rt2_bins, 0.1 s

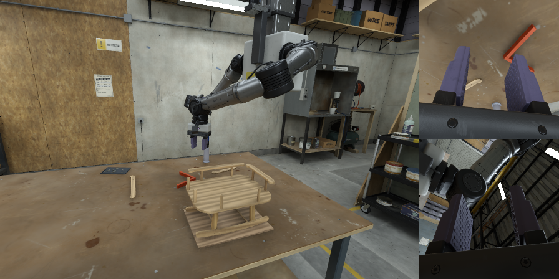R 385 -58 434, 0 100 0, -71 0 71, 42. L 489 98 267, 1 -1 -100, 68 -74 2, 40. Base. Camera 861 861 519, -47 -85 -25, -88 48 3

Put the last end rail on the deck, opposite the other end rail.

0 128 128 128 128 128 128 142 128 128 128 128 128 128 147 129 130 121
